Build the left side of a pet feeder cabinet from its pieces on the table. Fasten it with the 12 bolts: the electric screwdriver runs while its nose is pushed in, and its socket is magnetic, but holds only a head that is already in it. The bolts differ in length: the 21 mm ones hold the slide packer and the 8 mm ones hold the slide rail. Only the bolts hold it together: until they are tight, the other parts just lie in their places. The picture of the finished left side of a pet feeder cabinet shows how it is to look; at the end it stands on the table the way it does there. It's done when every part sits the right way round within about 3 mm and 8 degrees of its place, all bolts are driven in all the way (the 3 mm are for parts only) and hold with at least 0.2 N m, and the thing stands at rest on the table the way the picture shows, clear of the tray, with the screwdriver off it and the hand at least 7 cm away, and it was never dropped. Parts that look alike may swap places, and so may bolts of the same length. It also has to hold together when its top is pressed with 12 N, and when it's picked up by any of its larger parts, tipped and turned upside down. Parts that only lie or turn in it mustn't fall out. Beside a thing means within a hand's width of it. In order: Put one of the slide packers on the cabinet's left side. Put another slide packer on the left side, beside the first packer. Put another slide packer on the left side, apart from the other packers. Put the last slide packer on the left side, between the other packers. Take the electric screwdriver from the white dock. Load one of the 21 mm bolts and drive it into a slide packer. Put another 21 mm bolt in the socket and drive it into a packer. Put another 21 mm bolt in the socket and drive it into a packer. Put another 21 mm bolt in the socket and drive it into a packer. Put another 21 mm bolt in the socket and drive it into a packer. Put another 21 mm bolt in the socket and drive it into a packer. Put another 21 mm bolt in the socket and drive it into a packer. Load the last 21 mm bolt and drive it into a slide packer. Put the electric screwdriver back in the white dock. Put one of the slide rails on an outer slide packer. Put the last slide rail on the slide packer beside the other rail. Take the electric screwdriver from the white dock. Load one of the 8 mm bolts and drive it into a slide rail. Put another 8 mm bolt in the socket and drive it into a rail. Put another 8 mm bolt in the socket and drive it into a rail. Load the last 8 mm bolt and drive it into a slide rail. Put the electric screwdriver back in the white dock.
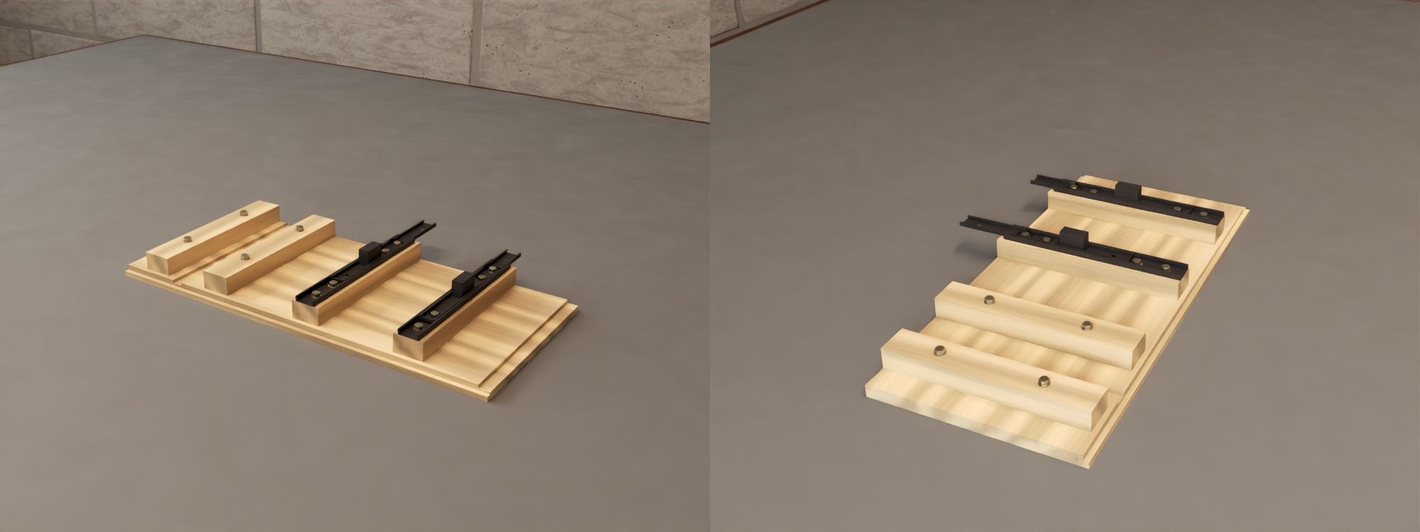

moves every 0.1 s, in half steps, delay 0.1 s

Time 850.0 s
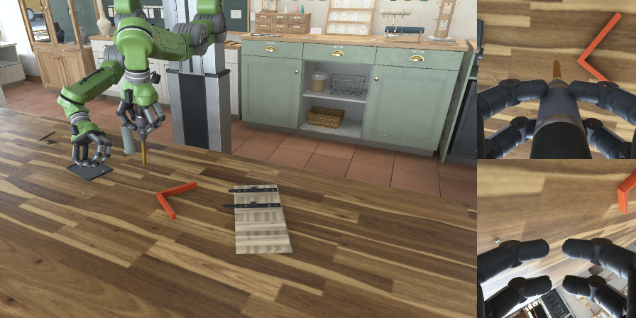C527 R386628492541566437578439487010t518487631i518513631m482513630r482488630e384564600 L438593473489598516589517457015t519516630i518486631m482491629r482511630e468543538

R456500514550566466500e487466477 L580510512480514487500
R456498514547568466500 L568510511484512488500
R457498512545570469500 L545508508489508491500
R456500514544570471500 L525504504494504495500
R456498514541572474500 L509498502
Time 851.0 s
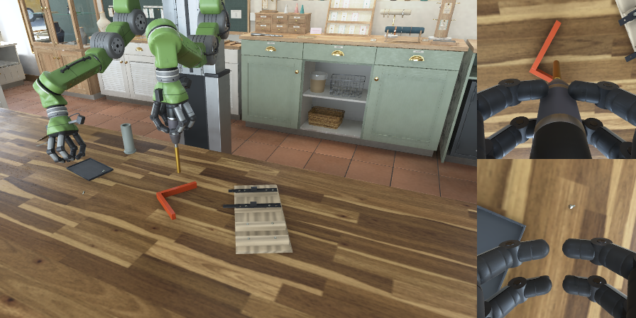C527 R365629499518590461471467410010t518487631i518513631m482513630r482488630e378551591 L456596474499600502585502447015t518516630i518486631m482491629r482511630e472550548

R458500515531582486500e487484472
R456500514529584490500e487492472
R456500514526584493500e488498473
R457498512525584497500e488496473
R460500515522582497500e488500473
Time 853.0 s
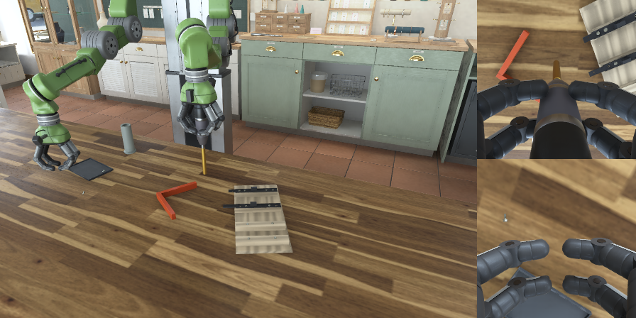C527 R369630482497600494400496495010t518487631i518513631m482513630r482488630e388547558 L484597469499600502592502460015t518517630i518486631m482491629r482511630e492552544

R495496509 B505510523
hold
hold
hold
hold
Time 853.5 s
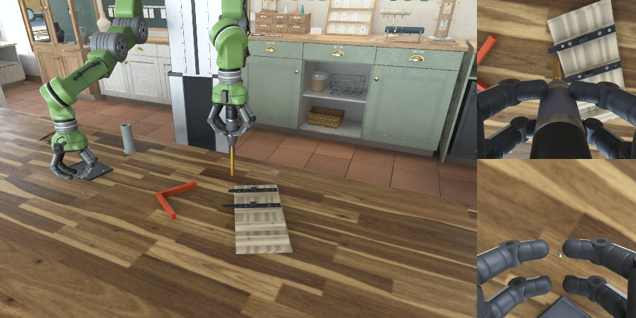C527 R379630476497600493401497489010t518487631i518513631m482513630r482488630e392547554 L495596470499600501594501466015t518517630i518486631m482491629r482510630e496552544

hold
hold
hold
hold
hold
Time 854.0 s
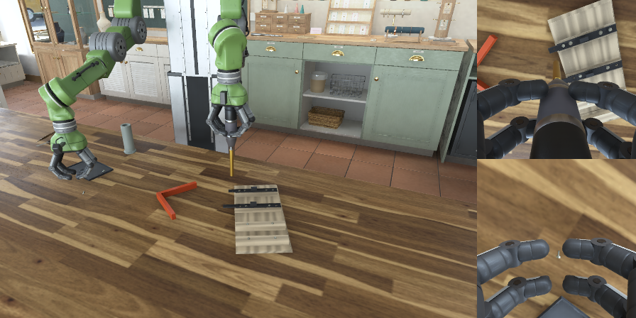C527 R380630474497600494401496489010t518487631i518513631m482513630r482488630e392547554 L496597469498600502594502466015t518517630i518486631m482491629r482510630e496552544

hold
R499502502
R499514502
R499528502
R498544503
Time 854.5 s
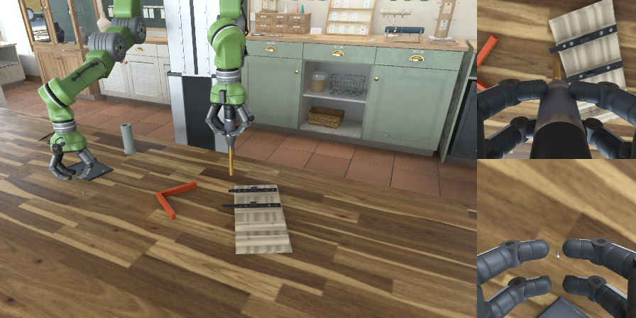C527 R379631475497600494401497489010t518487631i518513631m482513630r482488630e392548554 L495596469499600502594502466015t518517630i518486631m482491629r482510630e496552544

R496554502
R496548505e497526490
R498530503
hold
hold
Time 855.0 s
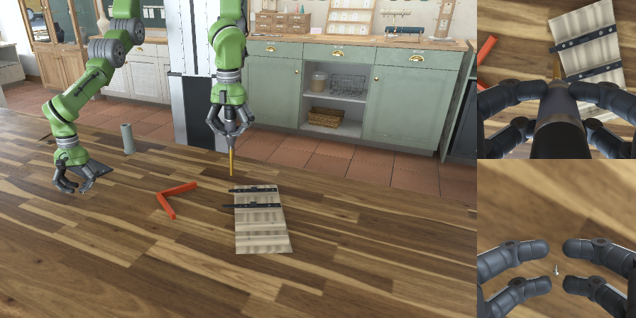C527 R379643475497600494401497489010t518487631i518513631m482513630r482488630e391553552 L495596469499600501594502466015t518517630i518486631m482491629r482510630e496552544

R500500503
hold
hold
hold
hold
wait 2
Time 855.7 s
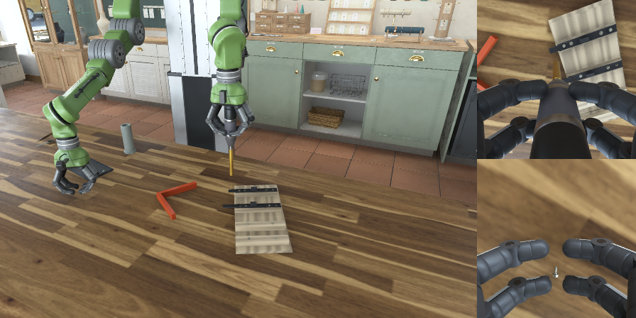C527 R379643475497600494401497489010t518487631i518513631m482513630r482488630e391553551 L495596469499600502594502466015t518517630i518486631m482491629r482510630e496552544

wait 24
Lm499505497
Li499512493m499505497
Li499512493m499505497r499493496
Li499512493m499505497r499493496
Li499512493m499505497r499493496
Li499512493m499505497r499493496
Li499512493m499505497r499493496
Li499512493m499505497r499493496
Li499512493m499505497r499493496
Li499512493m499505497r499493496
R500502503502502501500 Li499512493m499505497r499493496
R500510503504504501500 Li499512493m499505497r499493496
R500520503506506499500e498506480 Li499512493m499505497r499493496
R500524503507506501500 Li499512493m499505497r499493496
R500522503 Li499512493m499505497r499493496
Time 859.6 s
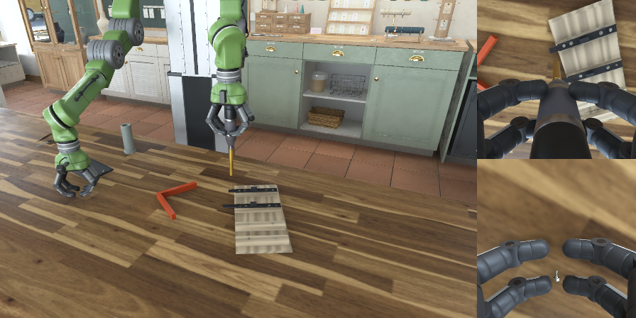C527 R379647475497600498400497493010t518487631i518513631m482513630r482488630e391553548 L495596469499600501594502466015t518517630i518485631m482491629r482510630e496553543

R499514502502502501500 Li499512493m499505497r499494496
R499512504 Li499512493m499505497r499494496
R500508503 Li499512493m499505497r499493496
R502506504 Li499512493m499505497r499493496
Rm500500501r500499501 Li499512493m499505497r499494496
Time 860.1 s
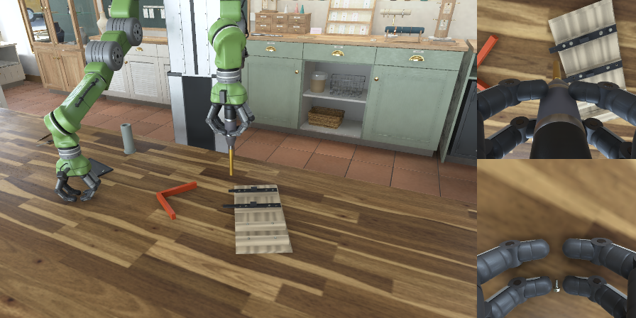C527 R379649475496600499400496494010t518487631i518513631m482513630r482488630e391553546 L495596469499600501594502466015t518517630i518485631m482491629r482510630e496553543

Li499512493m499505497r499494496
Rt500502500i500499500 Li499512493m499505497r499494496
Rr500500501 Li499512493m499505497r499494496
Rt500503499i500495498m500497499r500503499 Li499512493m499505497r499494496
Rt500504498i500494497m500494498r500506498 Li499512493m499505497r499494496
Ri500494497 Li499512493m499505497r499494496
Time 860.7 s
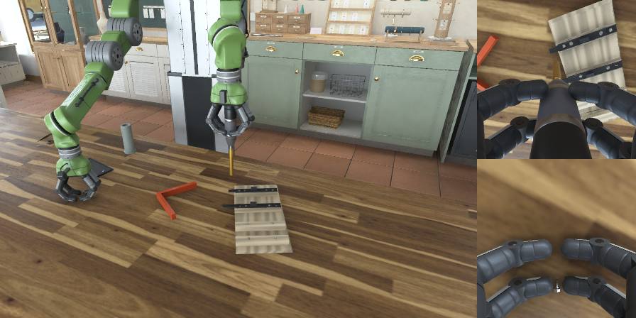C527 R379650475496600499400496494003t518490629i518509629m482510629r482490628e391553546 L495596469499600501594502466015t518517630i518486631m482491629r482511630e496553543

Rm500496499 Li499512493m499505497r499494496
Rt500502500m500497500r500503500 Li499512493m499505497r499494496
Ri500498500 Li499512493m499505497r499494496
Rt500502500 Li499512493m499505497r499494496
Rt500502499i500497499m500497499r500503499 Li499512493m499505497r499494496
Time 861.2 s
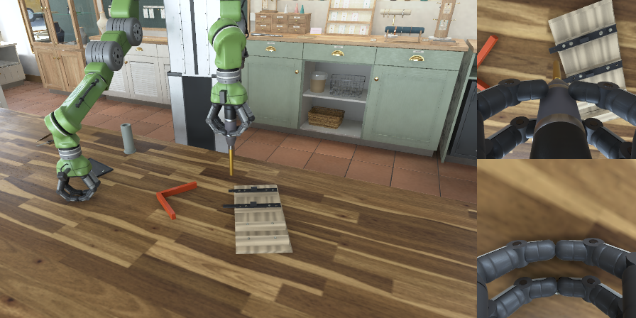C527 R379650475496600499400496494000t518493629i518506628m482507628r482493628e391553546 L495596469499600501594502466015t518517630i518486631m482491629r482511630e496553543

Rt500502499i500497499 Li499512493m499505497r499494496
Li499512493m499505497r499494496
Li499512493m499505497r499494496
R499498504 Li499512493m499505497r499494496
R499496504e499508504 Li499512493m499505497r499494496
R499492504 Li499512493m499505497r499494496
R500486503m500497499e501508506 Li499512493m499505497r499494496
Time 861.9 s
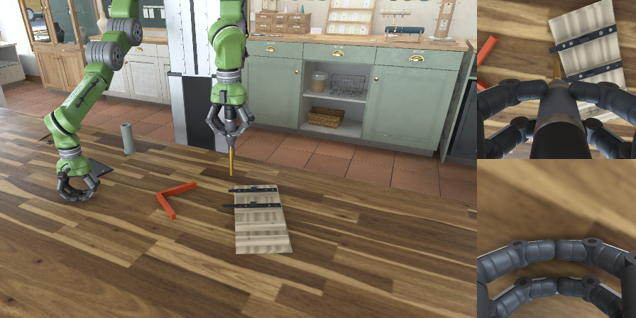C527 R379649475496600499400496494000t518493629i518506628m482507628r482493628e391555547 L495596469499600502594502466015t518517630i518486631m482491629r482511630e496553543

R500482503 Li499512493m499505497r499494496
R500480503 Li499512493m499505497r499494496
R500476503 Li499512493m499505497r499494496
R499472502 Li499512493m499505497r499494496
R500476503 Li499512493m499505497r499494496
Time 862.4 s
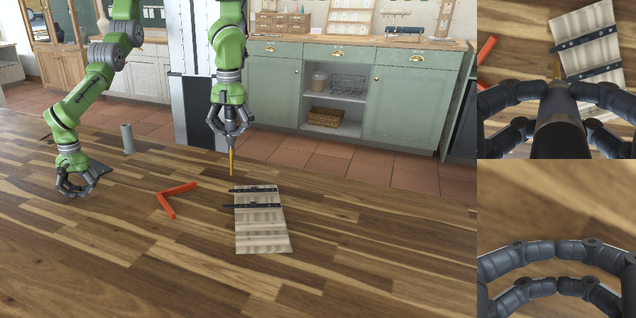C527 R379645475496600498400496494000t518493629i518506628m482507629r482493629e392554549 L495596469499600502594502466015t518517630i518486631m482491629r482511630e496553543

R499480502 Li499512493m499505497r499494496
R499488502 Li499512493m499505497r499494496
R499494504 Li499512493m499505497r499494496
Li499512493m499505497r499494496
Li499512493m499505497r499494496
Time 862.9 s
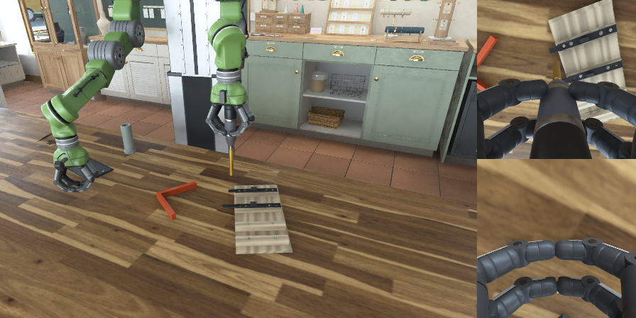C527 R379641476496600499400496494000t518493629i518506628m482507629r482493629e392553550 L495596469499600502594502466015t518517630i518485631m482491629r482511630e496553543

Li499512493m499505497r499494496
Li499512493m499505497r499494496
Li499512493m499505497r499494496
Li499512493m499505497r499494497
Lt500492495i499512493m499505497r499494497
Li499512493m499505497r499494496
Li499512493m499505497r499494496
Li499512493m499505497r499494496
Li499512493m499505497r498494496
Li499512493m498505497r498494496
Li499512493m498505497r498494496
Li498512493m498505497r498494496
Li498512493m498505497r498494496
Li498512493m498505497r498494496
Li498512493m498505497r498494496
Li498512493m498505497r498494496
Li498512493m498505497r498494497
Li498512493m498505497r498494497
Li498512493m498505497r498494496
Li498512493m498505497r498494496
Li498512493m498505497r498494496
Li498512493m498505497r498494497
Li498512493m498505497r498494497
Li498512493m498505497r498494497
Li498512493m498505497r498494496
Li498512493m498505497r498494496
Li498512493m498505497r498494497
Li498512493m498505497r498494497
Li498512493m498505497r498494497
Li498512493m498505497r498494497
Li498512493m498505497r498494497
Li498512493m498505497r498494497
Li498512493m498505497r498494497
Li498512493m498505497r498494497
R502496504500494497500 Li498512493m498505497r498494497
R502496507498484496500 Li498512493m498505497r498494497
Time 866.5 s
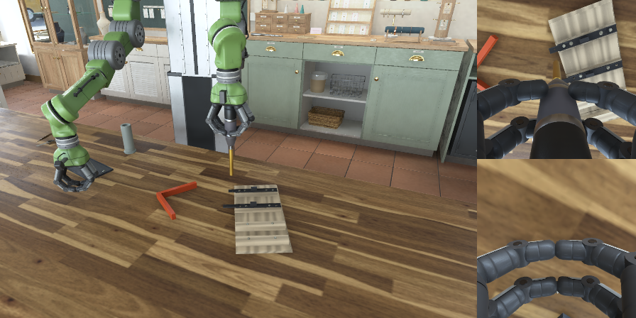C527 R379641475496600499400496493000t518493629i518506628m482507629r482493629e391553550 L495596469499600502594502466015t519516630i518485631m482491629r482511630e496553543

R504494511497472495500 Li498512493m498505497r498494497
R508492516495462493500 Li498512493m498505497r498494497
R511488521491450493500 L498496503i498512493m498505497r498494497
R510486526487438490500 L493496505i498512493m498505497r498494497
R511484531485428490500e500524546 L485494509500498503500i498512493m498505497r498494497
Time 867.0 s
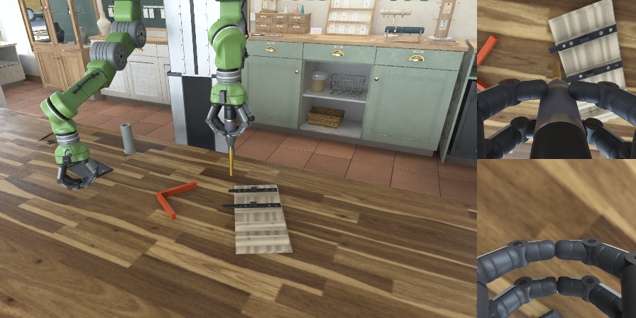C527 R381639479503600493408500461000t518493629i518506628m482507629r482493629e391556558 L495596469499600502594502466015t519516630i518485631m482491629r482511630e496553543

R513482536482422491500 L474494513i498512493m498505497r498494497
R512482540479418491500 L459492516502498504500i498512493m498505497r498494497
R510480539476418491500 L448490520503496505500i498512493m498505497r498494497
R508482542472418493500 L437490524505496507500i498512493m498505497r498494496e486474512
R505484542471418495500e501520547 L426492529505494509500i498512493m498505497r498494496
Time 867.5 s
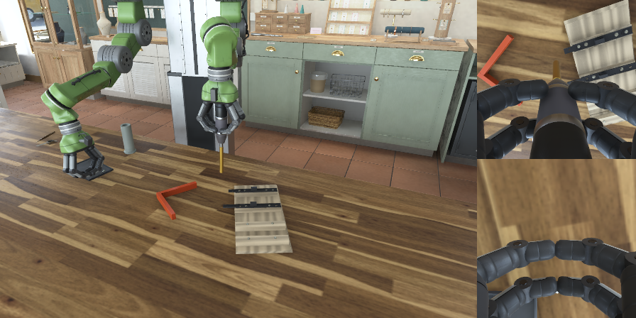C527 R384635488519597482455493411000t518493629i518506628m482507629r482493629e392561572 L485595473495600503595506468015t519516630i518485631m482491629r482511630e494550546

R502484542467420497500 L418492530507494511500i498512493m498505497r498494497
R501488544466422498500 L416494533507494511500i498512493m498505497r498494497
R498486542463422499500 L415488530506494512500i498512493m498505497r498494497
R497492543462422500500 L416490533506494512500i498512493m498505497r498494496
R493492541458424502500 L417490531507494511500i498512493m498505497r498494496
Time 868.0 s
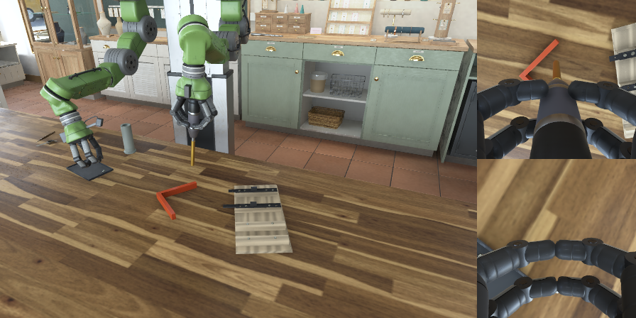C527 R384631499537589473521464409000t518493629i518506628m482507629r482493629e393566583 L464594480486599508595515474015t519516630i518486631m482491629r482511630e490546549

R492492539455428502500 L417490531507494511500i498512493m498505497r498494496e482500501
R490494538452428503500e501516524 L416492533507494511500i498512493m498505497r498494497
R490494535451430504500 L416492533507494511500i498512493m498505497r498494497
R488494531448432507500 L415488530507494511500i498512493m498505497r498494497e480500497
R489500530445434508500e497512510 L415492530507494511500i498512493m498505497r498494496
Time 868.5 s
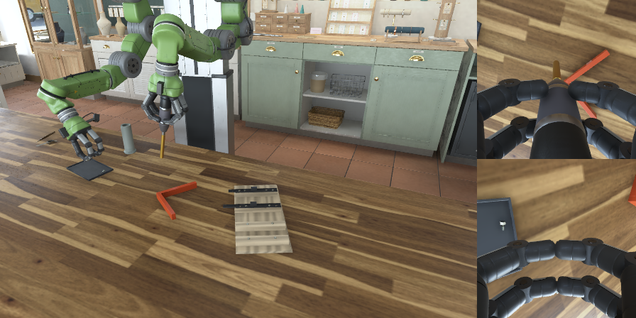C527 R382629508554578466567437461000t518493629i518506628m482507629r482493629e393571589 L441592488478597513595524480015t519516630i518486631m482491629r482511630e485546550

R489500527443436508500 L417492531507494511500i498512493m498505497r498494496e477506494
R489496524440438511500e492504501 L415488530507494511500i498511493m498505497r498494496
R490500523439440513500 L416496533508494509500i498511493m498505497r498494497
R491494518437442512500 L416490533507494511500i498511493m498505497r498494497
R492500517436446513500 L417498534507494511500i498511493m498505497r498494496
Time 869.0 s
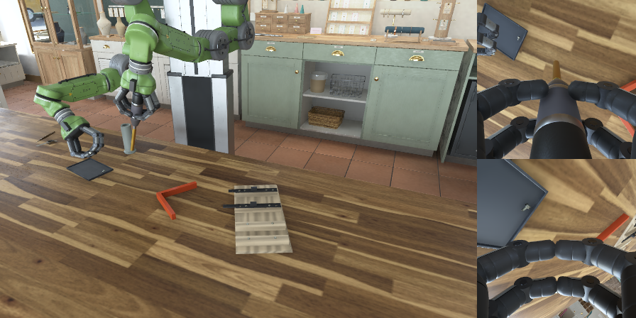C527 R379629513567564463574443535000t518493629i518506628m482507629r482493629e392573590 L418590496470594518594533487015t519516630i518486631m482491629r482511630e478546549

R493496512435448515500 L417494534507494511500i498511493m498505497r498494496
R495496509440456514500 L422494530507494511500i498511493m498505497r498494496
R495494506446462511500 L431494527505494509500i498511493m498505497r498494496
R498494506454470510500 L443496521504496508500i498511493m498505497r498494496
R498494506465478508500 L456496517503498505500i498511493m498505497r498494497
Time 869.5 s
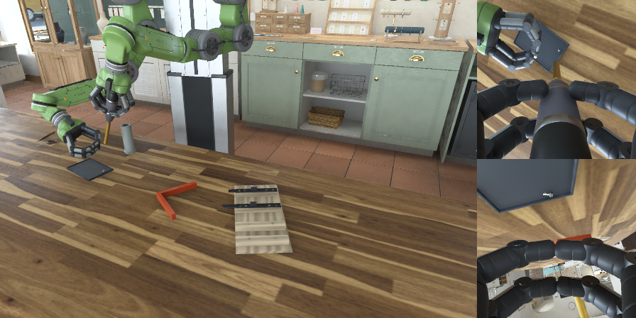C527 R377628515577551461553483583000t518493629i518506628m482507629r482493629e389576589 L398589504462590522591540494015t519516630i518486630m482491629r482511629e472546548

R501496506477486507500 L471496510503498505500i498511493m498505497r498494497
R500496503486492504500 L481496508i498511493m498505497r498494496
R502498501493496502500 Li498511493m498505497r498494496
L500498503i498511493m498505497r498494496
Li498511493m498505497r498494497
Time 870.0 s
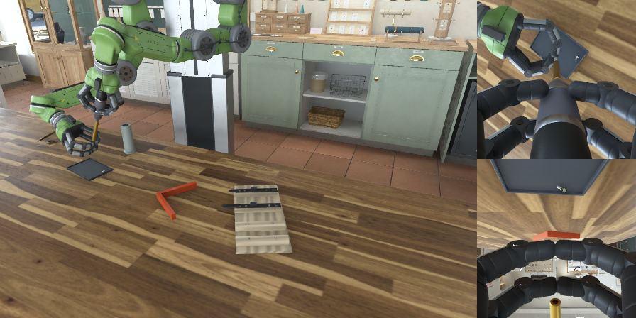C527 R377627515578548461546499589000t518493629i518506628m482507629r482493629e388576589 L391589506459588523590543496015t519516630i518486630m482491629r482511629e469546547

Li498511493m498505497r498494497
Li498511493m498505497r498494496
Li498511493m498505497r498494496
Li498511493m498505497r498494496
Li498511493m498505497r498494497
Li498511493m498505497r498494497
Li498511493m498505497r498494496
Li498511493m498505497r498494496
Li498511493m498505497r498494496
Li498511493m498505497r498494496
Li498511493m498505497r498494497
Li498511493m498505497r498494497
Li498511493m498505497r498494496
Li498511493m498505497r498494496
Li498511493m498505497r498494496
L502496501t500493496i498511494m498504498r498494497
L500494503497506500500t500494496i498510494m498504498r498495498
L499494504492512501500i498510494m498503498r498495498
L496492505486520502500t500495497i498509495m498503499r498496498
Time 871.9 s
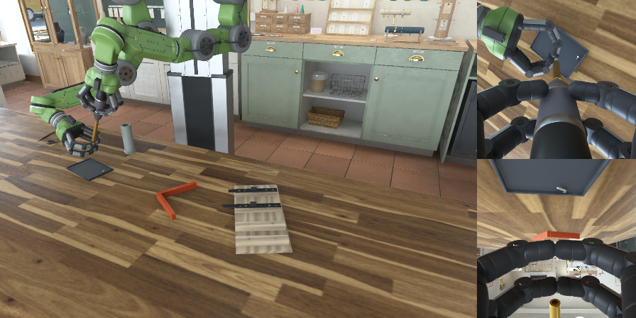C527 R377627515578548461546499589000t518493629i518506628m482507629r482493629e388576589 L391589506460589523590543492015t519516630i518486630m482491629r482511630e469546547

L495492506484526500500i498509495m498502499r498496498
L494490508484530500500i498509495m498502499r498496498
L494490508484530500500i498509495m498502498r498496498
L495492506484524500500i498508495m498502498r498496498
L498494506489518501500i498508495m498502499r498496498
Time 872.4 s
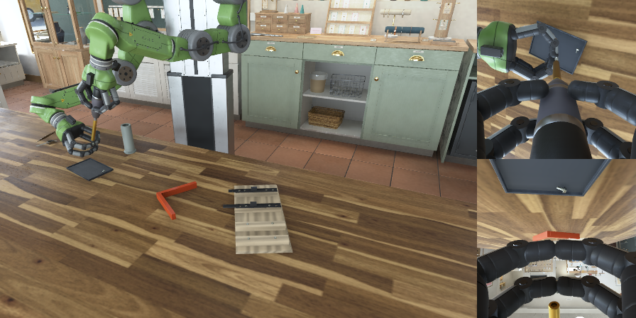C527 R377627515578548461546499589000t518493629i518506628m482507629r482493629e388576589 L389588508464591520585541467015t519516630i518486631m482491629r482511630e467546547

Li498508495m498502499r498496498
Li498508495m498502499r498496498
Li498508495m498502499r498496498
Li498508495m498502499r498496498
L502496501i498508495m498502499r498496498
L502496501498500499500i498508495m498502499r498496498
Li498508495m498502499r498496498
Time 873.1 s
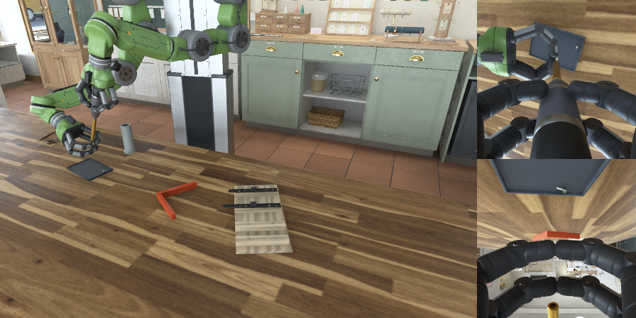C527 R377627515578548461546499589000t518493629i518506628m482507629r482493629e388576589 L388588508465592519583540461015t519516630i518486631m482491629r482511630e466546548

Li498508495m498502499r498496498
Li498508495m498502499r498496498
Li498508495m498502499r498496498
Li498508495m498502499r498496498
Li498508495m498502499r498496498
Li498508495m498502499r498496498
Li498508495m498502499r498496498
Li498508495m498502499r498496498
Li498508495m498502499r498496498
Li498508495m498502499r498496498
Li498508495m498502499r498496498
R503496500 Li498508495m498502499r498496498
R502492497 Li498508495m498502499r498496498
R502488494 Li498508495m498502499r498496498
R504486495 Li498508495m498502499r498496498
